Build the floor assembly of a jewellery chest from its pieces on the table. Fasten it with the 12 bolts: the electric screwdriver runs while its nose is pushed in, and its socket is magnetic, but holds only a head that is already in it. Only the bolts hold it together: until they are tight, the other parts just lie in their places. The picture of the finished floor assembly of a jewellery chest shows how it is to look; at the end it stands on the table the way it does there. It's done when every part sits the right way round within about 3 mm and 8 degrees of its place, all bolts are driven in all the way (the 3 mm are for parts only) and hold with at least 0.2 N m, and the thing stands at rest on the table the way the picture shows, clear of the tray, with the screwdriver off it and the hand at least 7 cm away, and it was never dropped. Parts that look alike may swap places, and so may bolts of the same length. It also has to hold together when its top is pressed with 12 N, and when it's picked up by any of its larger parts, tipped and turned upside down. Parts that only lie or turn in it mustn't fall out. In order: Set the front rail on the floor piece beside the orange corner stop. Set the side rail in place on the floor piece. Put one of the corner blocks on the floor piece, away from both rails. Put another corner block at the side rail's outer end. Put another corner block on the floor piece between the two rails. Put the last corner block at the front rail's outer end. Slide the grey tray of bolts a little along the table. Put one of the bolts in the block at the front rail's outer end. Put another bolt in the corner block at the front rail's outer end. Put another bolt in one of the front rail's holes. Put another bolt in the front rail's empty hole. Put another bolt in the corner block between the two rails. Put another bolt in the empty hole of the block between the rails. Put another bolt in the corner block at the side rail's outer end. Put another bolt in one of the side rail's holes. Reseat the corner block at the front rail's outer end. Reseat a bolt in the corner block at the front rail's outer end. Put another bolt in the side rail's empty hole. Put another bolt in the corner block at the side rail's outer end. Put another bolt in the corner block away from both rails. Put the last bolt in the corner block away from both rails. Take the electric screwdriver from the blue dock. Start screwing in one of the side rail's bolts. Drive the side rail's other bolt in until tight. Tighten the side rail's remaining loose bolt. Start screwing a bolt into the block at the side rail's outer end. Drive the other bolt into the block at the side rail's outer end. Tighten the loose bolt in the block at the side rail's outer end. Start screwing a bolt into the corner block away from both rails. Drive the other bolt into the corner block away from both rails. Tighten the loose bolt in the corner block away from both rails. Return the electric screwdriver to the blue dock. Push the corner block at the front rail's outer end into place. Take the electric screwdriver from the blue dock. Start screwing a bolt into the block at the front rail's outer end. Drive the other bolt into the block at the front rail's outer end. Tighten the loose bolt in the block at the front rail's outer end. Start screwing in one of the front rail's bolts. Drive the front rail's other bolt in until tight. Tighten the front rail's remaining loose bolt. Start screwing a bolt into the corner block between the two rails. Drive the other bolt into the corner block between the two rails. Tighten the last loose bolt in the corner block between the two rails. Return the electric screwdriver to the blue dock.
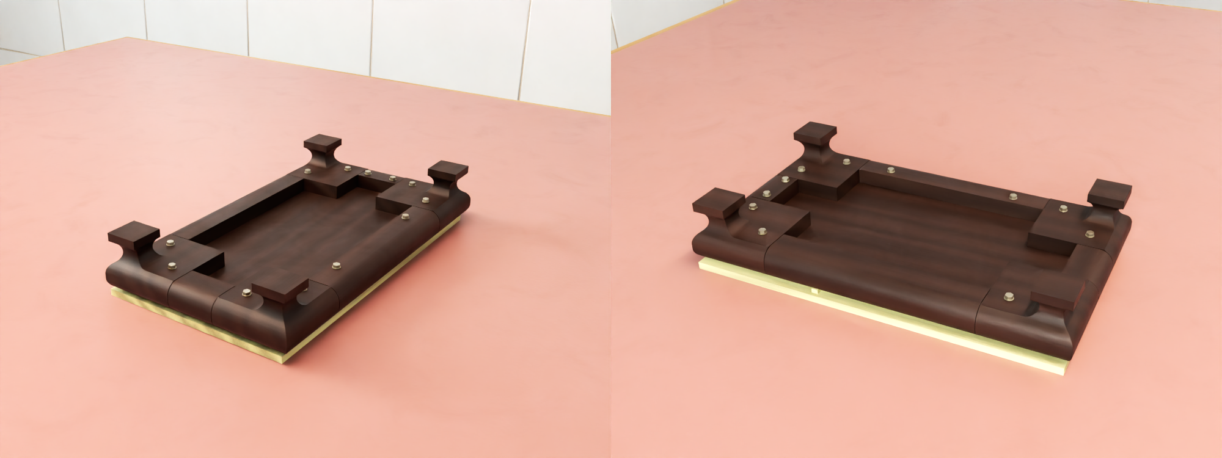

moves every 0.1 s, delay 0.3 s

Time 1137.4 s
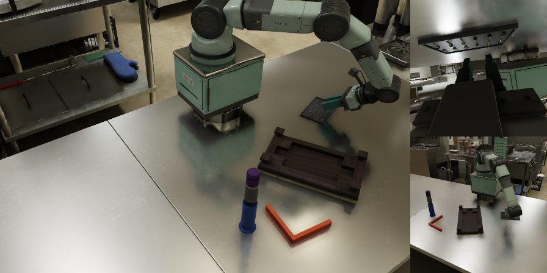C540 R611708543433559545444500417025e594615521

R492509506
R493507505
R494506503
R496506502
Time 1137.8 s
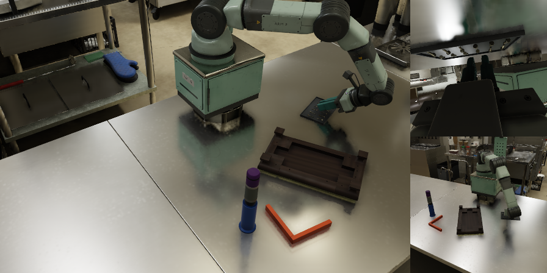C540 R607712545433559545444500417012e594616521

R497504502
R498503502
hold
R500501500
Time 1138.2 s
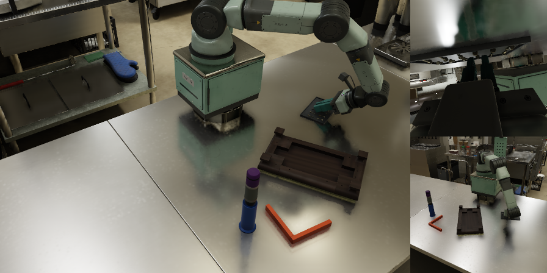C540 R606715546433559545444500417012e594616521

R500501500500500500488
hold
hold
hold
hold
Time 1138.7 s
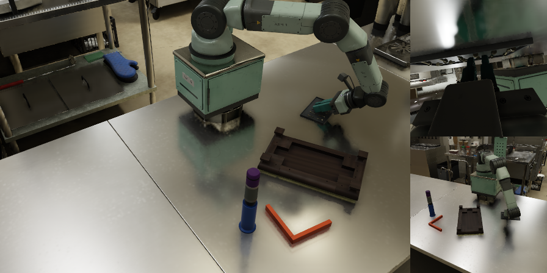C540 R606715546433559545444500417007e594616521

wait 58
R500499500
R500496499
R499490495498502498500
R498484489496505496500
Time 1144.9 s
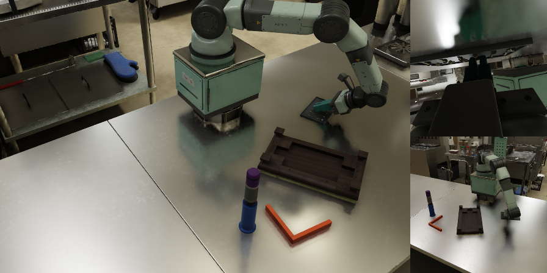C540 R606715546433559545444500417006e594616521

R495481479494509493500
R492482471492513491500
R490485465489516489500
R488488462487517488500
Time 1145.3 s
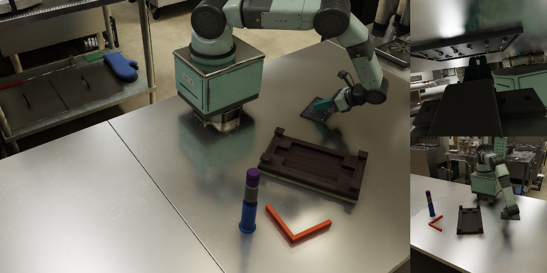C540 R604709541441566546438500421006e591605517

R485491461485518488500
R483494462485518489500
R481494461483518490500
R479495462483518491500
